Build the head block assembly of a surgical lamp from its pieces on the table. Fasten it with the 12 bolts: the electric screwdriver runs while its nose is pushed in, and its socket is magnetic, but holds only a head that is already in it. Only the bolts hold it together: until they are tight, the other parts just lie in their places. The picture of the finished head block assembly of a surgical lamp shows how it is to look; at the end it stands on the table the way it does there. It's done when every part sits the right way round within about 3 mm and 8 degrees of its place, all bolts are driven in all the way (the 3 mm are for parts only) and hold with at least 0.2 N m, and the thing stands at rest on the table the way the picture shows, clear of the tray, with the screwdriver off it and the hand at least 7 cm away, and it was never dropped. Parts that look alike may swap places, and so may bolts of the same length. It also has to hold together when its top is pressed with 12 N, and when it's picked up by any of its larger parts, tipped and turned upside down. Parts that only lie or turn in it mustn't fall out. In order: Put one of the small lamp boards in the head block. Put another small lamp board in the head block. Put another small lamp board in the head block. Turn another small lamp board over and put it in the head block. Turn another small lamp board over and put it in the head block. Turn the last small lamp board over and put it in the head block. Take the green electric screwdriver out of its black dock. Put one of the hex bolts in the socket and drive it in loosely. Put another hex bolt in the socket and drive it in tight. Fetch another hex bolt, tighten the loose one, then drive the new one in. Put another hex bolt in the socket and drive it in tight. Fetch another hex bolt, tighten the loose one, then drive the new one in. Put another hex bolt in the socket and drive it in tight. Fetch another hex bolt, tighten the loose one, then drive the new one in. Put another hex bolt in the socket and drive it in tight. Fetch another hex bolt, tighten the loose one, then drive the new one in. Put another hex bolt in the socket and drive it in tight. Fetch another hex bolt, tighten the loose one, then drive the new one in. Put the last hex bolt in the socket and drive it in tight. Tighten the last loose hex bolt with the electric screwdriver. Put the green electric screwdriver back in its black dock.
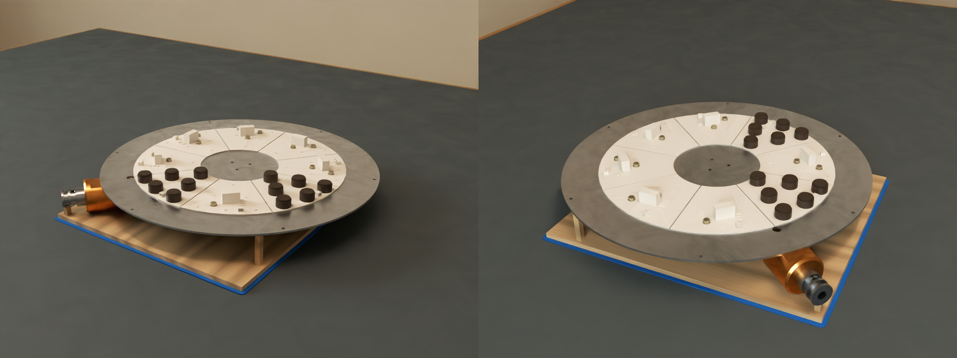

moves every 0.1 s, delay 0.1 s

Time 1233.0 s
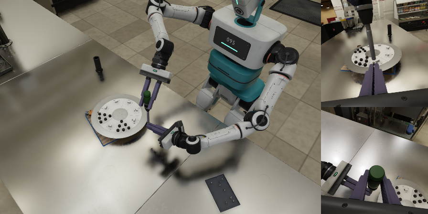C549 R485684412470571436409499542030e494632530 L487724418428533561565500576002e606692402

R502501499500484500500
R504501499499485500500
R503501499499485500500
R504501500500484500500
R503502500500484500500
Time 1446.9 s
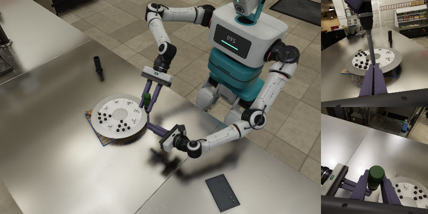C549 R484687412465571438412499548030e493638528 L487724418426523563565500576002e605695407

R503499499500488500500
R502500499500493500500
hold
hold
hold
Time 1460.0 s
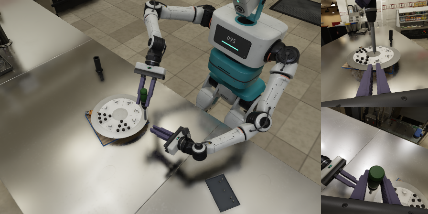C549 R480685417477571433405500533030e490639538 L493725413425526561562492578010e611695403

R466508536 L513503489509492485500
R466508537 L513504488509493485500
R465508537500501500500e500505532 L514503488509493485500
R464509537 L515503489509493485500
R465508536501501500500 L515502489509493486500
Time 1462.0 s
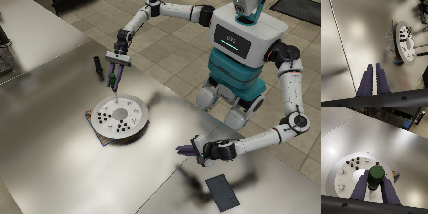C549 R439704462474571434407499536030e491652573 L524731387438568540455428553010e635677386

L514503489506486488500
L515503488506486489500
L515502489505486489500
L514502488505486488500
L514503488506487488500
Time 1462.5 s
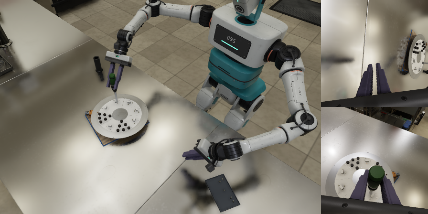C549 R439704461474571434407499536030e491652573 L532733380445577531428437530010e639672384

L515502488506487489500
L515502489505486489500
L515502489505486488500
L515503489506486488500
L515503489505486489500
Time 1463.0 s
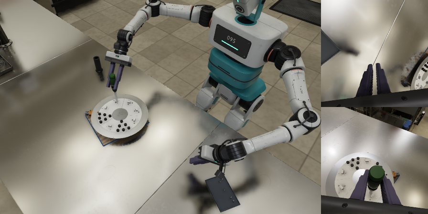C549 R439704462474571434407499536030e491652573 L540734374456585527411454502010e639668383

L516503490504486490500
L515502489503485490500
L514502488503484491500
L515502488502484492500
L515502488501484492500
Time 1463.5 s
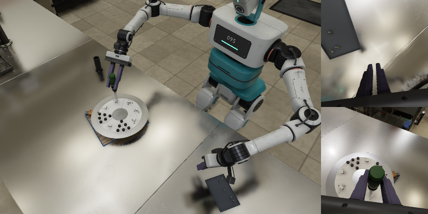C549 R439704461474571434407499536030e491652573 L548736367466591523408472472010e639665383

L514502488500483493500
L514502488500483493500
L515502488500483492500
L515501489500483492500
L515502488499483493500e503492499
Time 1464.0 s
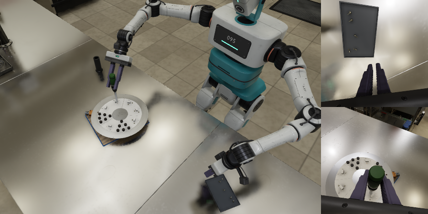C549 R439704461474571434407499536030e491652573 L556737361473595513419485443010e642663382

L515502488499483493500
L515502488500483493500
L515503488500483493500
L515502488500483493500
L514503490500483493500
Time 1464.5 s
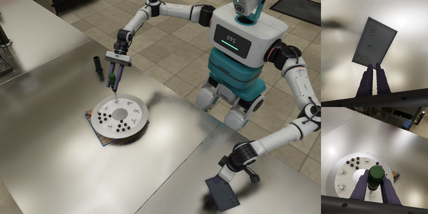C549 R439704461474571434407499536030e491652573 L564738354483598505441494420010e643660382

L513505491500485493500
L511509493500489495500
L506513496500493497500
L503517498500496498500
L501517499
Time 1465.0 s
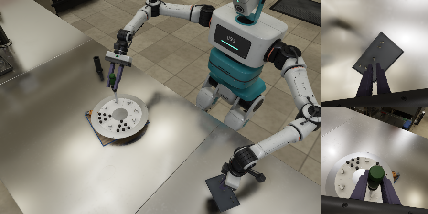C549 R439704461474571434407499536030e491652573 L570742349493600503462500407010e641661382

L501512500
hold
L500500500
hold
hold
L500500500
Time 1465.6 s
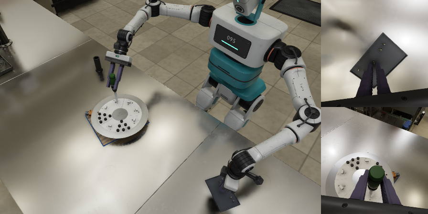C549 R439704461474571434407499536030e491652573 L571747349493600502463500407010e639663383

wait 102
R500501500 L500503500
R500502500 L500506500
R501502500 L501507500
R501502500 L501506500500500500490
hold
R499500501
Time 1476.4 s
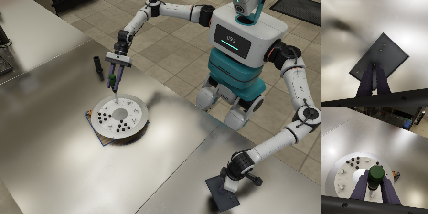C549 R439705461474571434407499535030e491652573 L571750349493600502463500407009e639664383

R500500500
R500500499 L500501500
R501500499
R501500500
R501501501
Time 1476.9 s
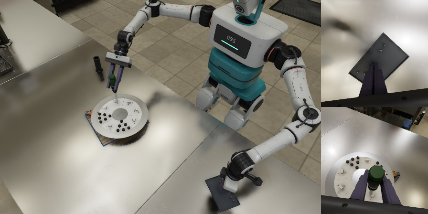C549 R439706461474571434407499536030e491652573 L571750349493600502463500407002e639664383

R500501501
R500502500
R500502499
hold
R500501500
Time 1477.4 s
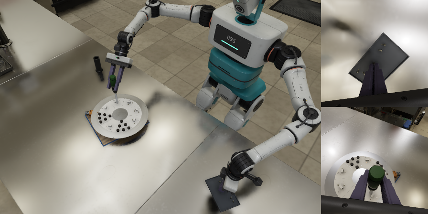C549 R439706461474571434407499536030e491652573 L571750349493600502463500407002e639664383

hold
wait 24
L500498500
R500503500 L500491500
R500504500 L498482500500501501500
R500505500 L495479503500505502500
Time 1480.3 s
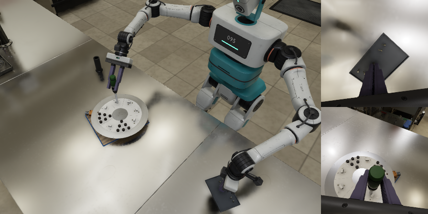C549 R439707461474571434407499536030e491652573 L571748349493600502463500407002e639663383

R500506500 L491481506500509503500
R500506500 L487487508500513505500
R500506500 L485493510500516506500
L484497512501517506500
L484499513501517507500
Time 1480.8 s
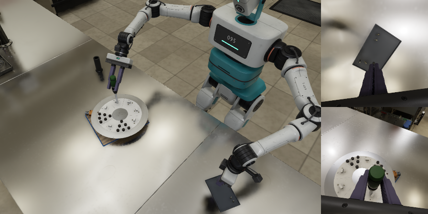C549 R439707461474571434407499536030e491653573 L566740353487599504446496416002e641661382

L484499513500517507500
L485498512500517507500
L483497512500518507500
R500506500 L483498512500518507500
L484499513500517507500
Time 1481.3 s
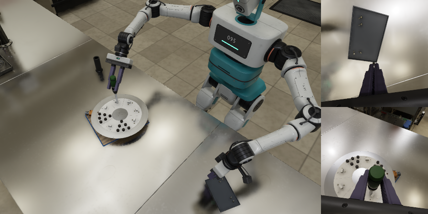C549 R439707461474571434407499536030e491653573 L557738360476596511422488439002e641663382

L485498513500517507500
L484497513500517507500
L484498512500517507500
R500503500 L484498512499517508500
R500500500 L484498512498516508500
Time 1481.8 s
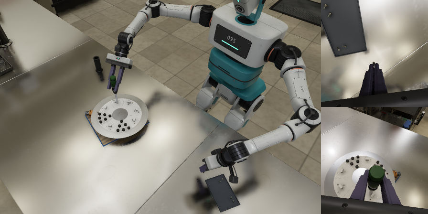C549 R439708461474571434407499536030e491653573 L549737367469593520408476468002e638665383

R500499500 L484497512497516509500
R500500500 L485497512496516509500
R500500500 L485498512495515510500
L484497511495514511500
L484497511495514511500
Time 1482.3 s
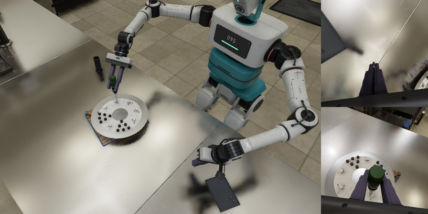C549 R439707461474571434407499536030e491653573 L540736374460588525409459499002e636667384

L484497512495514511500
L484497512495514511500
L484497512495514511500
L484497513495514511500
L484497513494515511500e495503502
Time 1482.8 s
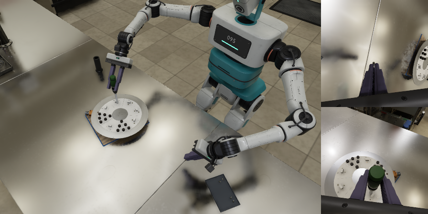C549 R439707461474571434407499536030e491653573 L531734381450581529423442527002e636671384

L485498512494515511500
L485497512495514511500
L485497513495514510500
L485497512495514510500
L485496512495514511500
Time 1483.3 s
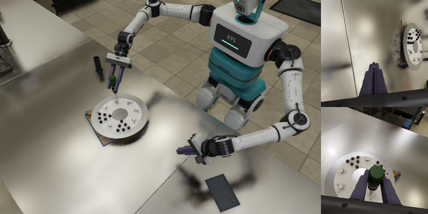C549 R439707461474571434407499536030e491652573 L523732388443573537447433552002e632674386

L486497513494514511500
L486497513494514511500
L485497512494514511500
L485497513494513512500
L486498513493512512500
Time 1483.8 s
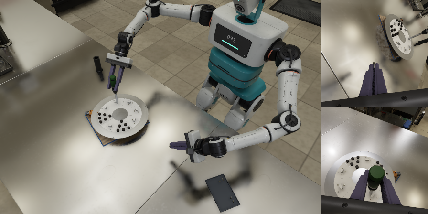C549 R439707461474571434407499536030e491652573 L515730395440565546479432570002e626678389

L485497512493511512500
L485496512492510513500
L485496511492509514500
L485497511492509514500
L484497512491509514500
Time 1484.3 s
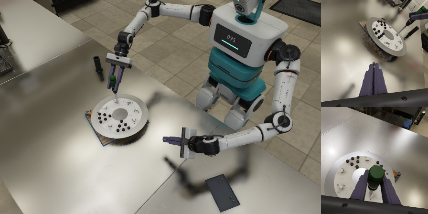C549 R439707461474571434407499536030e491652573 L506729402435557550511442580002e622683392

L485497512491509514500
L485496511491508514500
L485496512492508514500
L485496512492509515500
L486496512491509515500
